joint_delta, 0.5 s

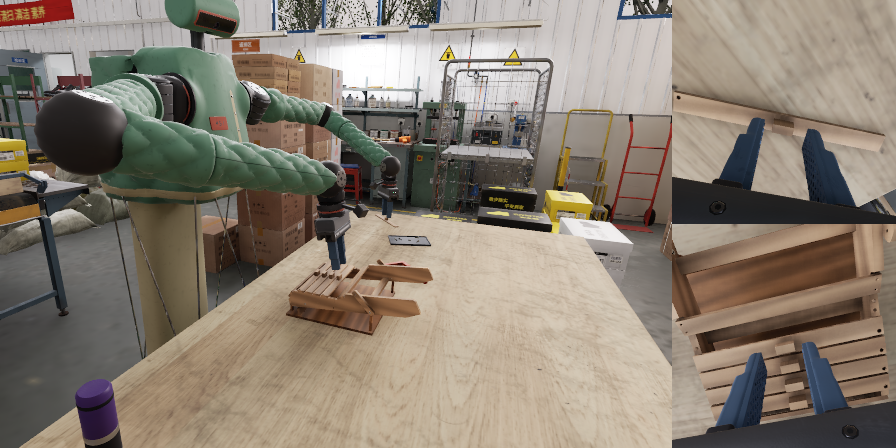R joints 84 56 -103 125 -113 74 74, 631 -222 872, 17 0 -99, 0 -100 0, 32. L joints 55 84 -81 115 75 -69 74, 560 556 793, -1 0 -100, -66 75 1, 34. Torso joints 694. Camera 947 -1071 1248, -34 89 -29, 93 37 3

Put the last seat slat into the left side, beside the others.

L490493496493491512503500
